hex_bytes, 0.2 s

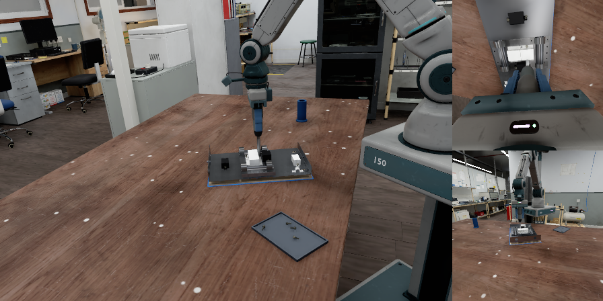R 72 359 1003, 0 100 0, -2 0 100, 34. Base. Camera 497, -3 40 92, 100 7 0

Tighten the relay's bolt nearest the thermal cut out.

800800800800800800FF7800800800
